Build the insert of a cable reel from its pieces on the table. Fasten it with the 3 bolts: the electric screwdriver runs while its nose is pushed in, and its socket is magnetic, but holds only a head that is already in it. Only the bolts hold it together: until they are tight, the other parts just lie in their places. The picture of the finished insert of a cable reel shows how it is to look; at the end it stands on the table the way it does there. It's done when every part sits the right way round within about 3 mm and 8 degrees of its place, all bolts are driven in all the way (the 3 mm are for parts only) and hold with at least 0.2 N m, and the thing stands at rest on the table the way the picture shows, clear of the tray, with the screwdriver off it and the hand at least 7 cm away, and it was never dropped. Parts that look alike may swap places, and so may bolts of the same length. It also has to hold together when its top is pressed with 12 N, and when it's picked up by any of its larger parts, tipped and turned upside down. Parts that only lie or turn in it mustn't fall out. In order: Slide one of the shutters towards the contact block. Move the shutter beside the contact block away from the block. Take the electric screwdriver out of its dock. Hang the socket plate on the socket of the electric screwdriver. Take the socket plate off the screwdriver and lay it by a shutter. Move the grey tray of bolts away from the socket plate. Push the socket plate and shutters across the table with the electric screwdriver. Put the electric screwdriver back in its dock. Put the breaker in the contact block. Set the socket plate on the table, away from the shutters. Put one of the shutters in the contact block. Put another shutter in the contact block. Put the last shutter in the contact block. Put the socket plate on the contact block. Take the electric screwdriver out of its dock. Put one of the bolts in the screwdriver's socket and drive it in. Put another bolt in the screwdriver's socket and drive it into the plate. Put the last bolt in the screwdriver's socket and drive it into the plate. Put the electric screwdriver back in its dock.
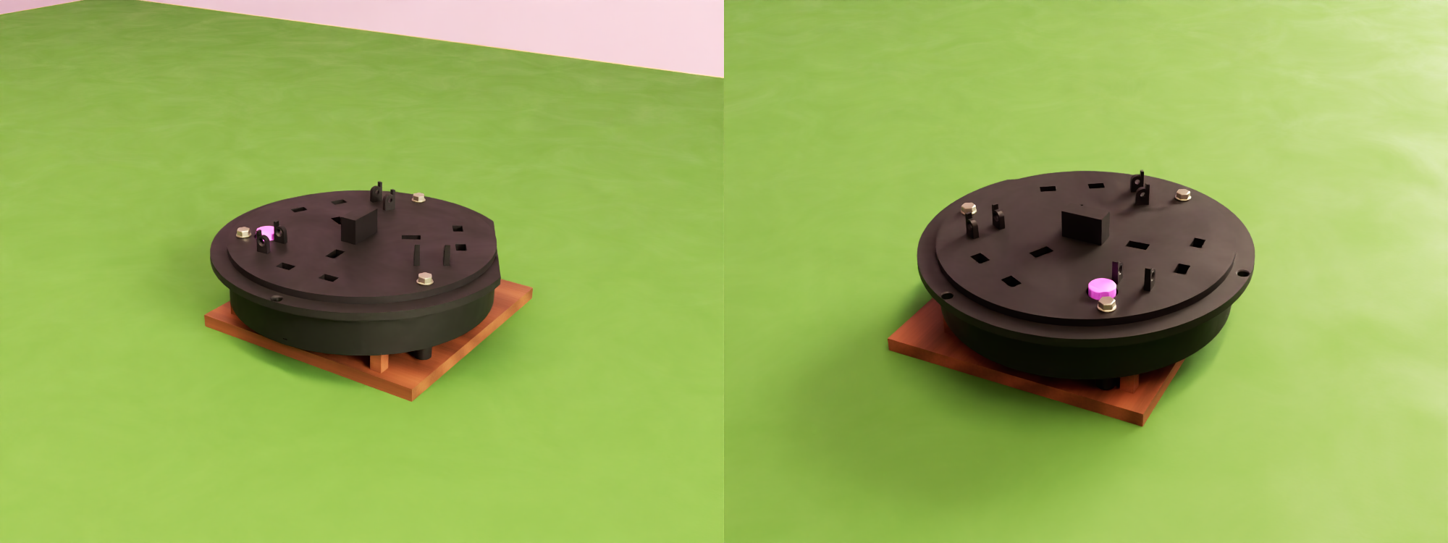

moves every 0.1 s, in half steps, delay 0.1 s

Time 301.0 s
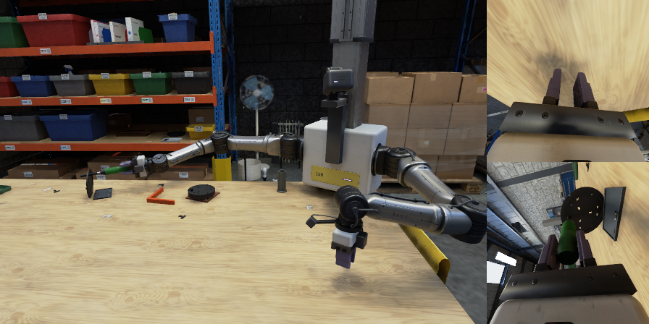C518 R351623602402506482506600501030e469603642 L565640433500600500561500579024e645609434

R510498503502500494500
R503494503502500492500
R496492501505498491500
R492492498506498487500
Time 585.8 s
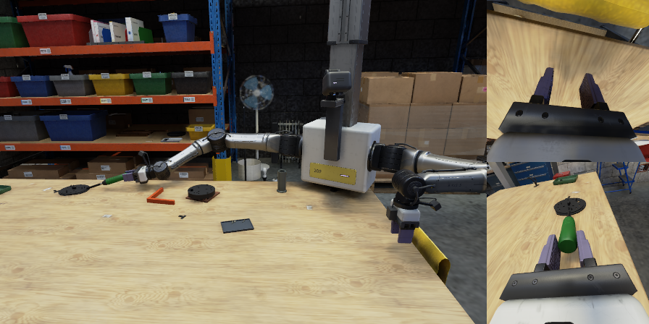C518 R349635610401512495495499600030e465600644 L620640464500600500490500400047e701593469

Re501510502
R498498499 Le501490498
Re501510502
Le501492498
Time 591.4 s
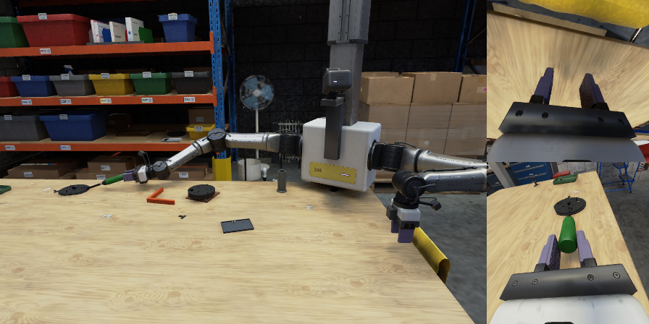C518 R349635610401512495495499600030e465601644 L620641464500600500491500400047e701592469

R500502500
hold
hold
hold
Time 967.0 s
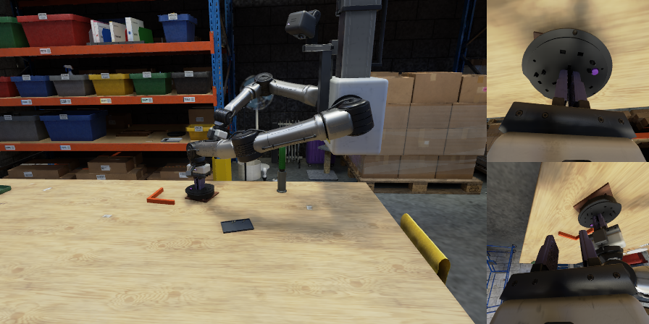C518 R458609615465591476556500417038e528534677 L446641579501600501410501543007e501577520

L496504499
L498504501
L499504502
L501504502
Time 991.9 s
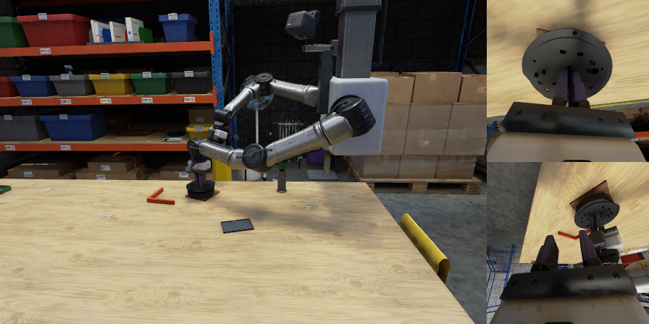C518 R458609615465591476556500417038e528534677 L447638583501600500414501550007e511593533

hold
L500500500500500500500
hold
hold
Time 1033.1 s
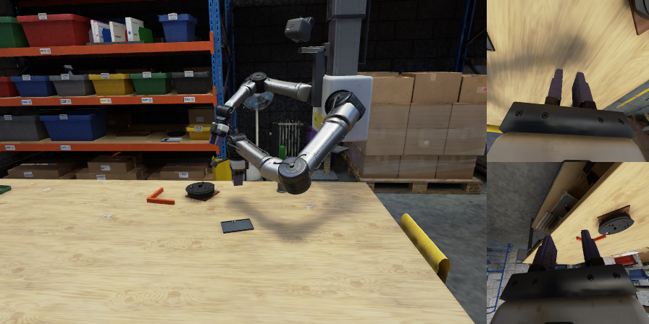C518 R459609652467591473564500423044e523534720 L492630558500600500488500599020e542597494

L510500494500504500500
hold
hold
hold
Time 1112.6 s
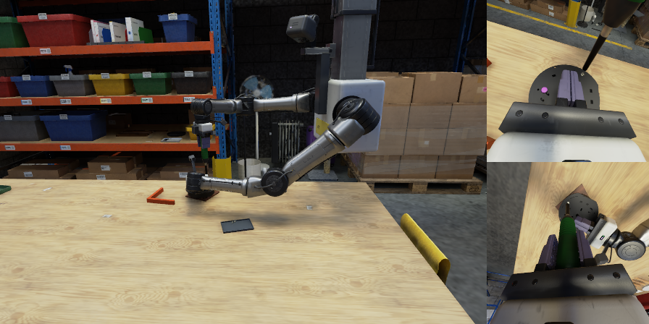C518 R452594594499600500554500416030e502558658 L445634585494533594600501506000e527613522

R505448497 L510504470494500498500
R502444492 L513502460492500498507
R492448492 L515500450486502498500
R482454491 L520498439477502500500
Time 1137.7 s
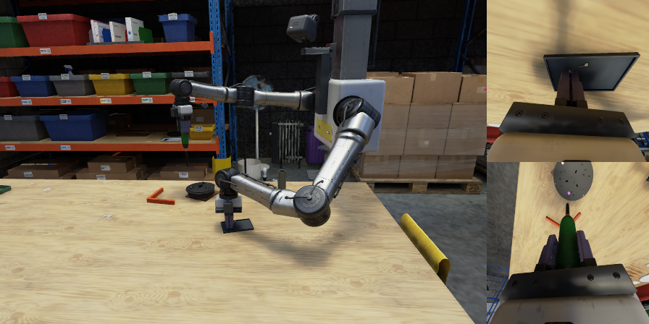C518 R433575581498600499555500416030e499544628 L482649505499599486600500496002e548610463

L488472515512498503500
L477472531524496504500
L468474551533494507500
L458478572545490508500e486514529
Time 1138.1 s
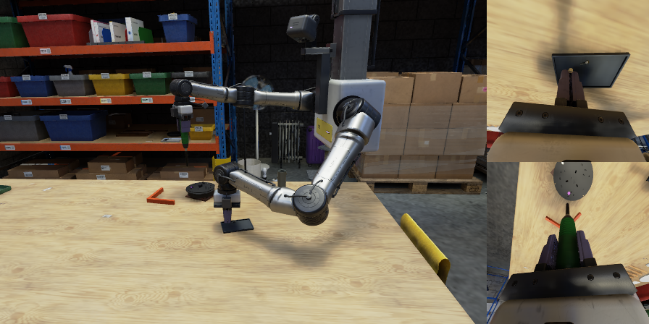C518 R433575581498600499555500416030e499544628 L479644510497600498600503498002e546611465

L448482587555488511500
L442482592561488512500
L440482592563488513500
L441482590563488513500
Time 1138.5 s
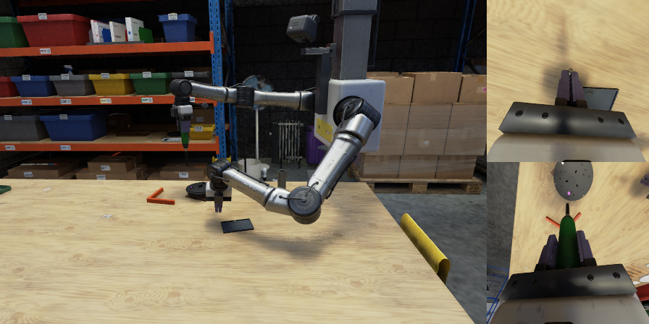C518 R433575581498600499555500416030e499544628 L468640528489592537599508509002e543616475

L439482589563488513500
L438480591563488513500
L440478592563486513500
L440476594562486515500
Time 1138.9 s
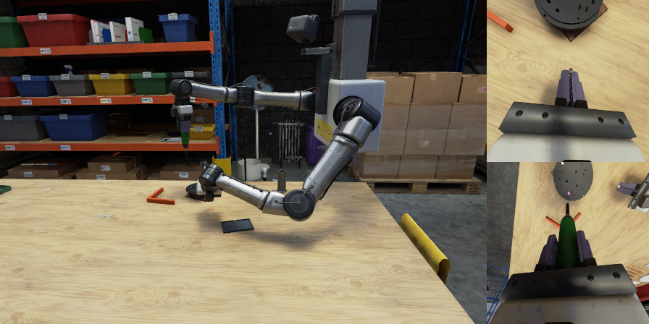C518 R433575581498600499555500416030e499544628 L455635547478565572597509522002e541622491

L440476592562486515500
L441474590561486512500
L444476584557488511500
L452478572549490511500
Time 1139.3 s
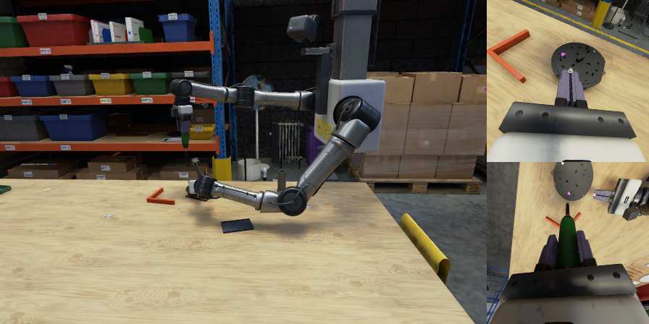C518 R433575581498600499555500416030e499544628 L443630566466526590594505534002e538624511

L459484559537492508500
L469488546524494504500
L478490537512496503500
L484494527504498501500
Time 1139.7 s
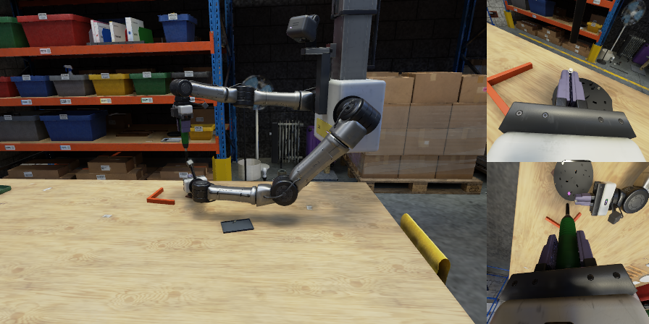C518 R433575581498600499555500416030e499544628 L435627578461501592592500539002e533620523

L490496520
L494500513
L496498507
L497498503
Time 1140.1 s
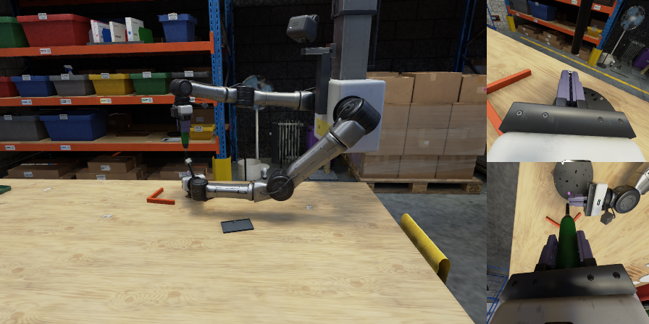C518 R433575581498600499555500416030e499544628 L433626582460501592592500540002e532618526

hold
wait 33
L500500500500500500509
L500498500
L500496500
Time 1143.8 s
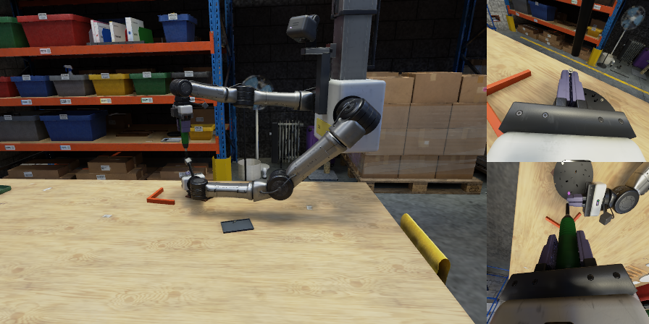C518 R433575581498600499555500416030e499544628 L433626582460501592592500540002e532617526

L501492502
L501488504
L501486502500500500509
L503484503
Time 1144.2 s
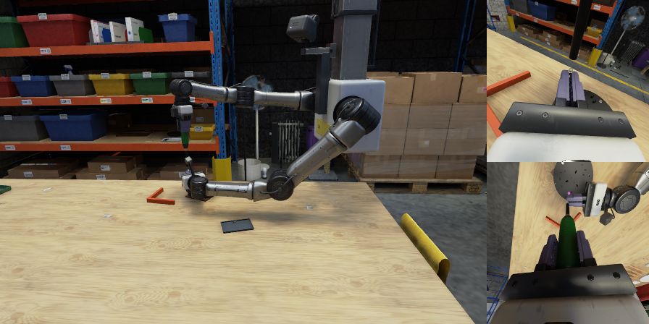C518 R433575581498600499555500416030e499544628 L434624583460501592592500540003e532618526

L504488501
L502490501
L500496500
hold
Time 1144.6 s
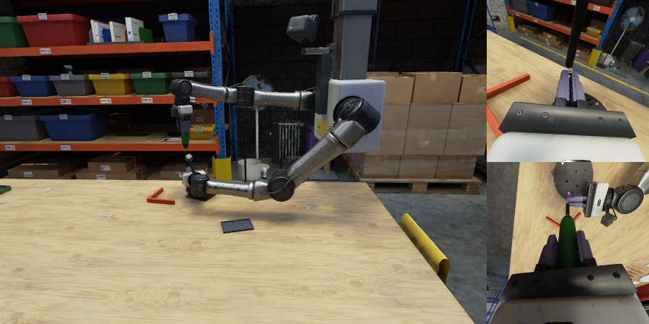C518 R433575581498600499555500416030e499544628 L434622583460501592592500540003e533619525

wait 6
L500498500
L500494500
L501490498
L501490498
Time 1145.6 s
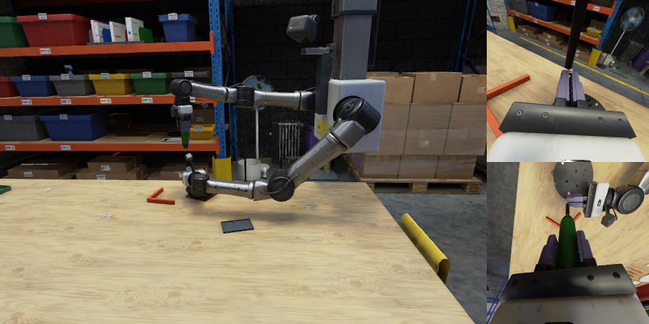C518 R433575581498600499555500416030e499544628 L434621583460501592592500540003e533619525

L500490500
L499488502
L499490502501500502509
hold
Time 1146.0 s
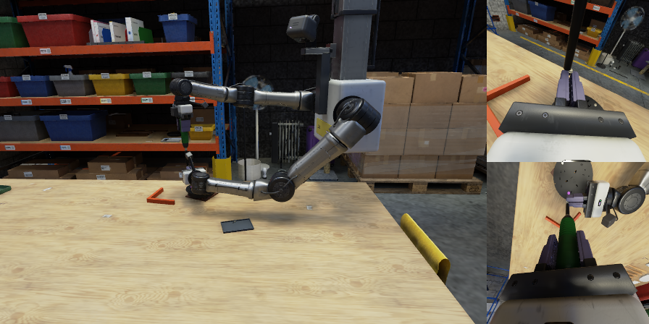C518 R433574581498600499555500416030e499544627 L435620583460501592592500540003e533619525

L497496497
L495498497
L493498496
L492498498
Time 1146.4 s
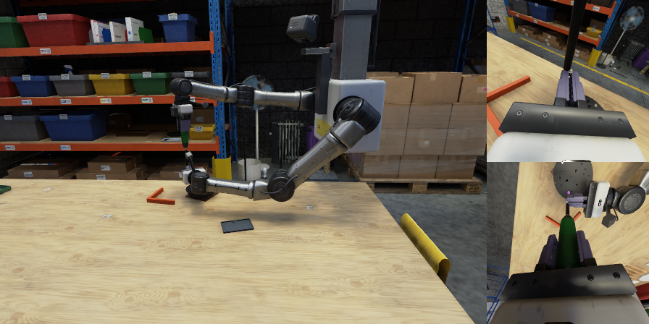C518 R433574581498600499555500416030e499544628 L434620583460501592592501540003e532618525

L492498498
L494496498
hold
L501496498
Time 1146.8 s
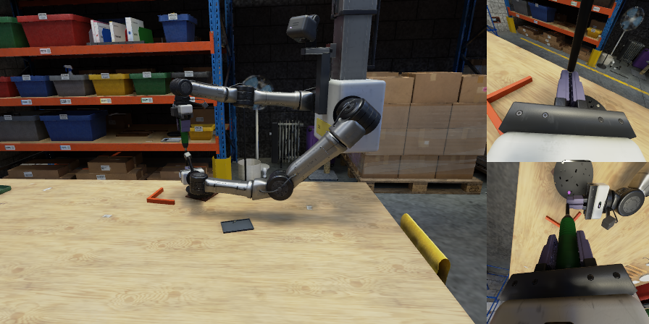C518 R433574581498600499555501416030e499544628 L433620582460501592592501540003e531617525

L502498499
L504498499
L504498501
L501498502500500500500
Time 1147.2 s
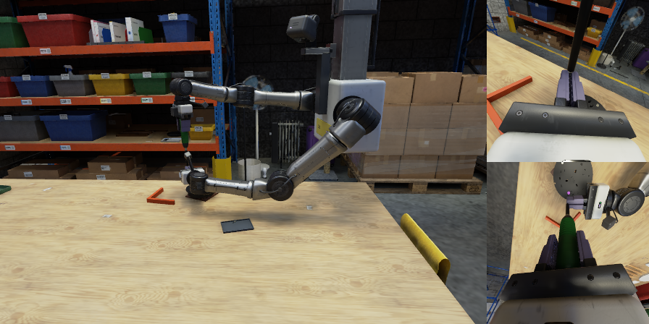C518 R433574581499600499555500416030e499544627 L434620582460501592592500540003e532618525

L499498504
L497496505
hold
L496498501
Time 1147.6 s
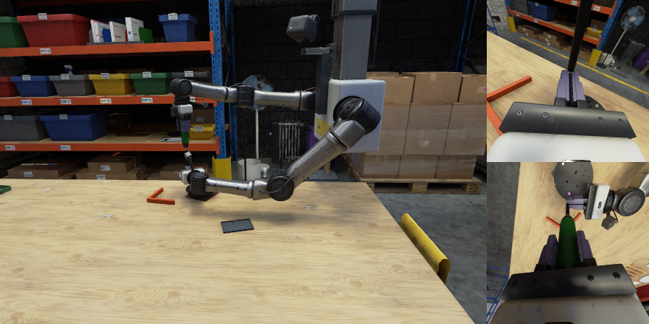C518 R433574581498600500555501416030e499544627 L433620583460501592592500540003e532618525

L496498499
L497498497
L499498498
L502496499
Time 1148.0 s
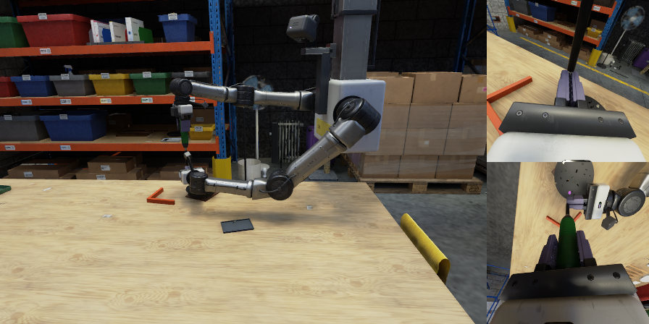C518 R433574581498600499555501416030e499544628 L433620583460501592592501540003e531617525

hold
L502492501
L500490500
L498488499
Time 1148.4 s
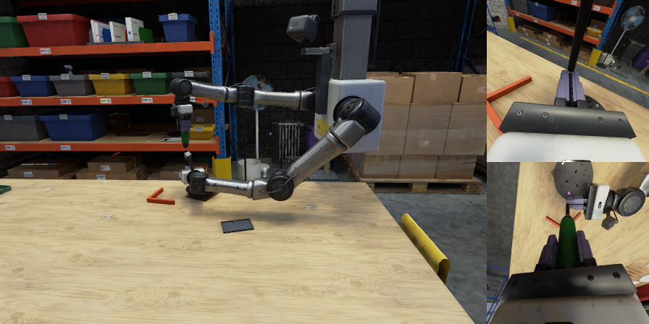C518 R433574581499600499555500416030e499544627 L433619583460501592592500540003e532618525

hold
L499490502
hold
L499496502
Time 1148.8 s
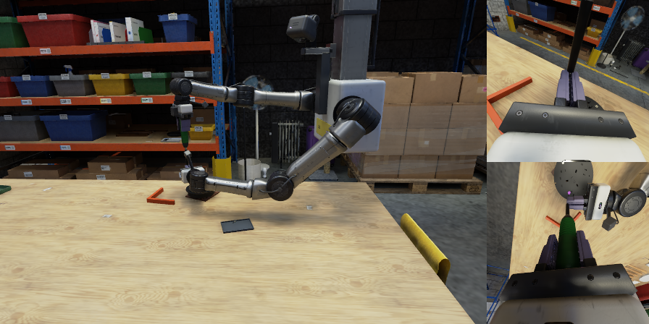C518 R433574581498600499555500416030e500543627 L433618583460502592592500540003e532618524

L498498499
L498502499
R500498500500500500500 L500500500500500500500
hold
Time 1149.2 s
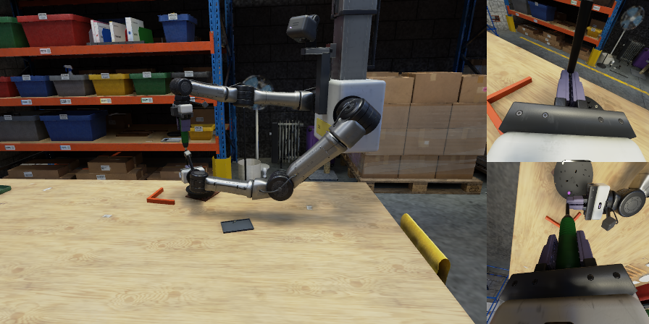C518 R433574581498600499555500416030e499543627 L433619583461501592592500539003e532618525

hold
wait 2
L500498500
hold
L498500499502500501500
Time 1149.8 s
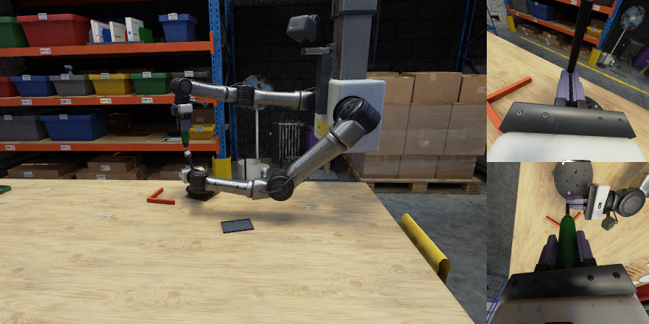C518 R433573581498600499555500417030e500543627 L433619583461502592592500539003e532618524

L498504499
L498506499502500501500
L500506500
L500506500
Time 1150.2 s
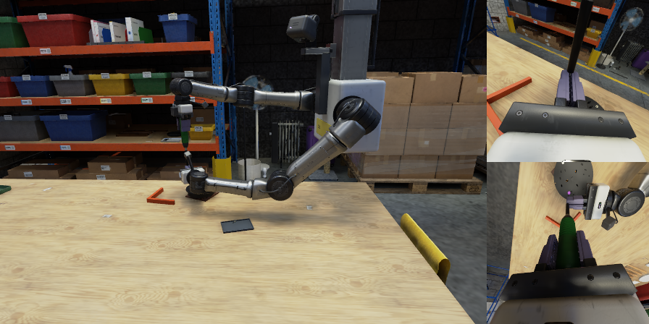C518 R433574581498600499555500417030e499544628 L433619583461500592592500539003e532618525

L500506500
L498508501
L498510501
L498512499
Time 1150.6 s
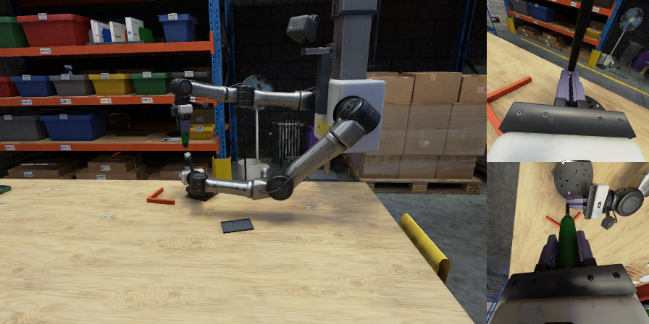C518 R433574581498600499555501417030e499544628 L433620583461500592592500539003e531617525

L498514499
L500514500
L500514500500500500497
L500516500
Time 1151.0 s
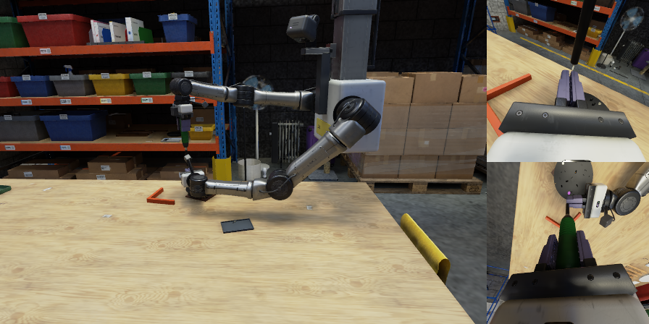C518 R433574581498600499555500416030e499544627 L433623583461501592592500539002e531617526

L500494500
L500486500500500500509
hold
hold
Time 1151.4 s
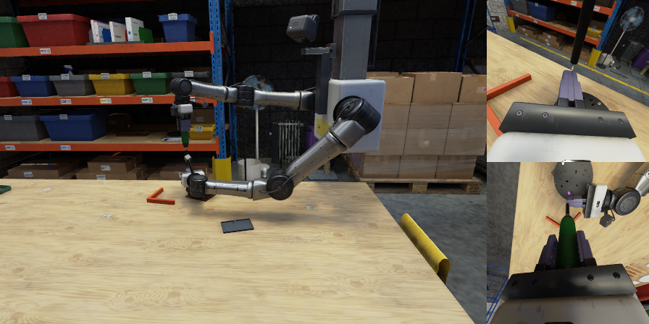C518 R433574581498600499555500417030e499544627 L433623583461501592592500539001e532617526

hold
hold
L499502502
L500508500
L500512500
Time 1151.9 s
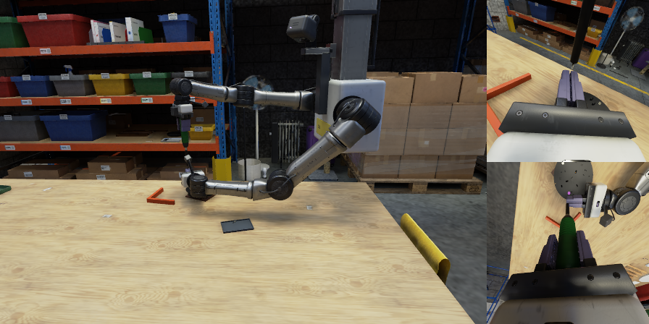C518 R433574581498600499555500417030e499544627 L433623583461501592592500539001e532617526

L500514500
L499510502
hold
L500502500
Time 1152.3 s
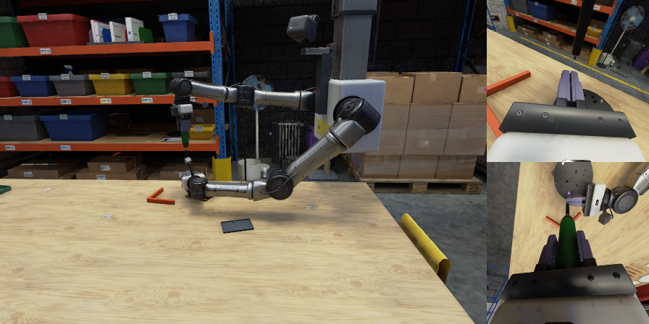C518 R433574581498600499555500416030e499544627 L433626583461500592592500539001e531617526

hold
hold
hold
hold
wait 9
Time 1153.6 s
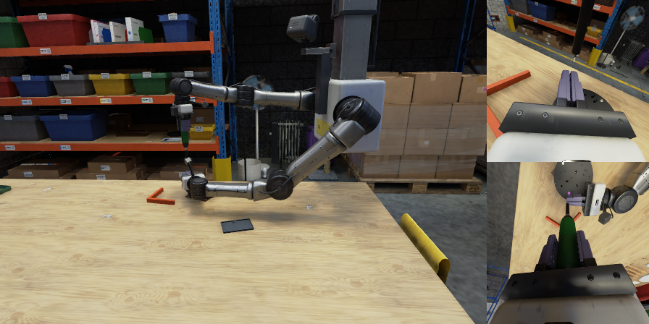C518 R433574581498600499555500417030e499544627 L433626583461501592592500539001e531617526

hold
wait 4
L502502494
R500504500 L507504489498500499500
R500512500 L514504485492500498500
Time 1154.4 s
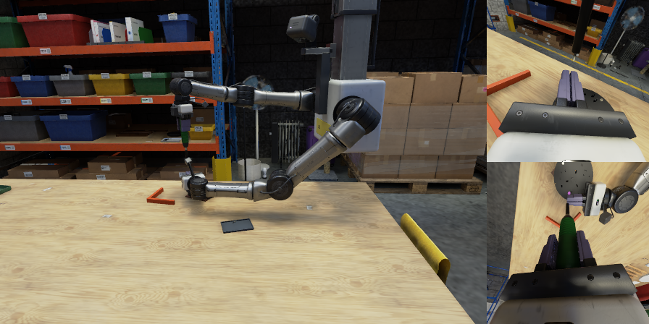C518 R433574581498600499555500417030e499544627 L434626582461501592592500539001e532618525

R499524498 L525504490485500494500
R497534497 L535508499476500489500
R499544498 L541510511469500485500
R499548498 L540512515467500485500
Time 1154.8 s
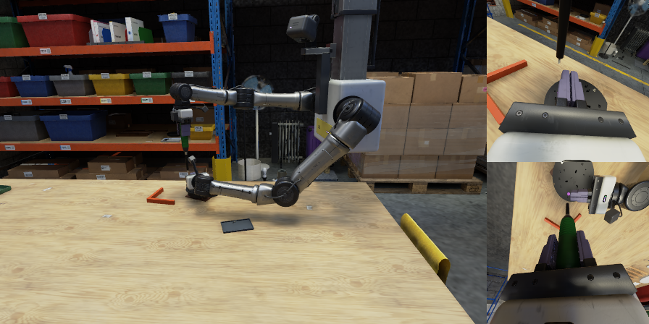C518 R433581580498600499555500417030e499548628 L441628581461519590592500540001e538624519

R498550499 L531514517472500488500
R498544499 L518512511483500493500
R498538499 L507508506493500496500
R496528499 L501504502
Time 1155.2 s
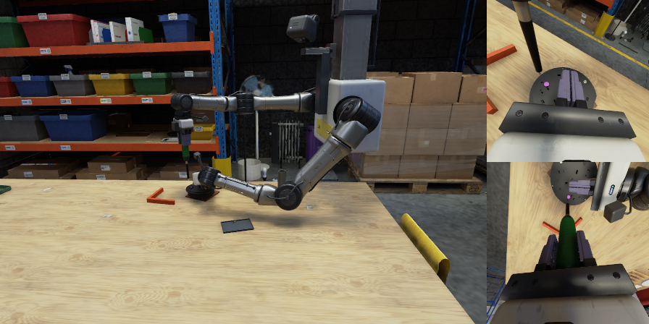C518 R433591580498600499555500416030e499554628 L445630584462534586592500540001e539625517

R498520499 L499502502
R500510500
R500504500
R500500500
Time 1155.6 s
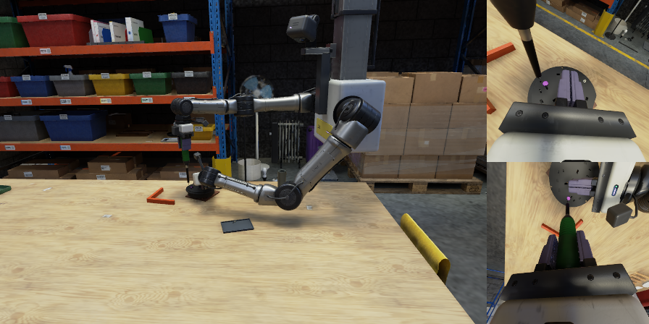C518 R433594580498600499555500417030e499556628 L446631584463534586592500540001e539625517

hold
hold
hold
hold
hold
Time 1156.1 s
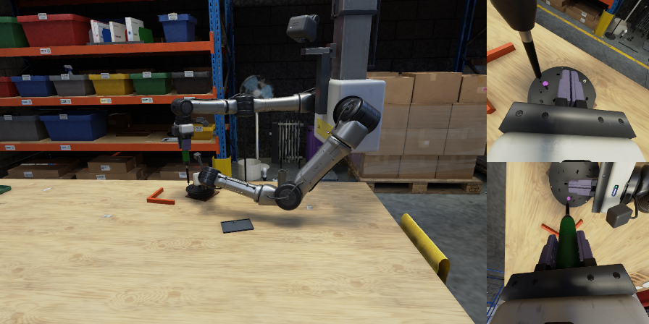C518 R433594580498600499555500416030e499556628 L445631584463534586592500540001e539625517

hold
hold
hold
hold
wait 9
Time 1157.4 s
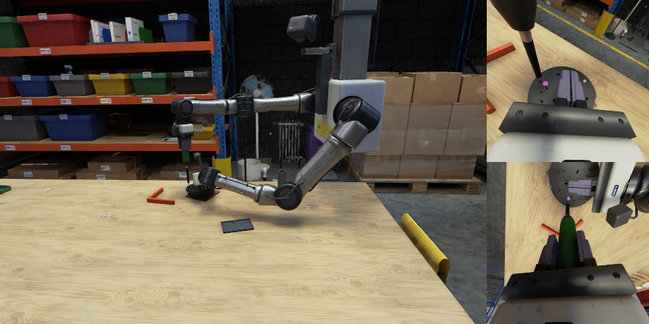C518 R433594580498600499555500417030e499556628 L445631584463534586592500540001e539625517

hold
hold
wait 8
R500500500 L500504500
R499502502 L500508500
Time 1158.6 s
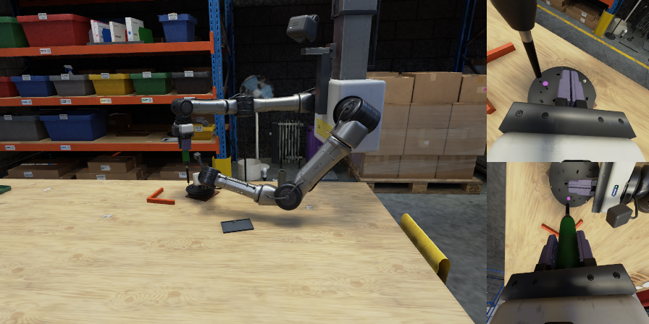C518 R433594580498600499555500417030e499556629 L445631584463534586592500540001e539625517

R501506502 L500512500
R501508502 L500514500
R500508500 L500514500
R500508500 L500512500
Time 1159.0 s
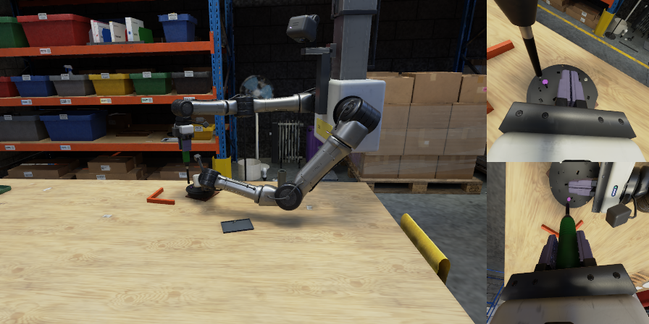C518 R433596581498600499555500416030e499557629 L446633584463534586592500540001e540625517

L500512500
R500502500
L502514499
hold
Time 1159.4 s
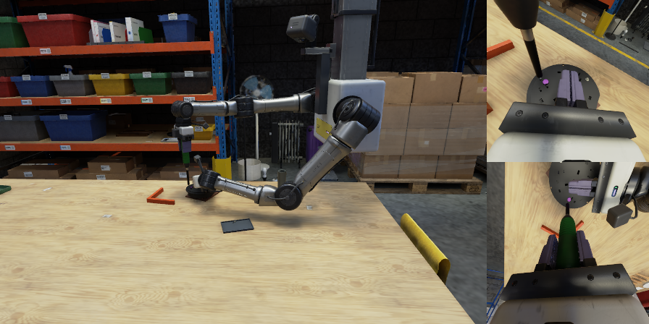C518 R433597581498600499555500416030e499557629 L445634584462533587592500540001e540625518

hold
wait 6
R502502501
R502506501
R500508500
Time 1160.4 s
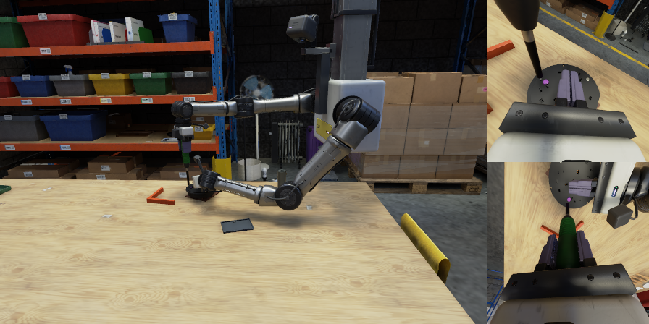C518 R433598581498600499555500417030e499558629 L445634584462533587592500540001e540626518

R500506500
hold
hold
hold
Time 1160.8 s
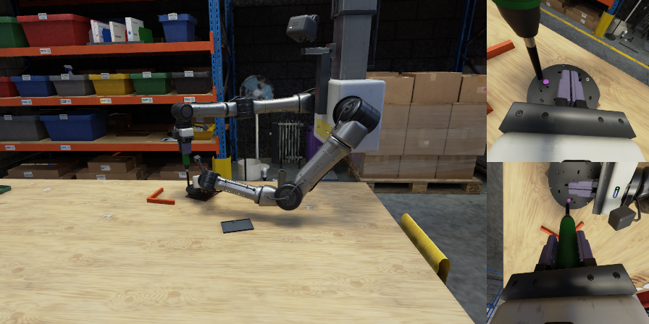C518 R432599581499600499555500417030e499558629 L445634584462533587592500540001e540626518

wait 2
R502500501
hold
R502504501
R500508500
R500510500
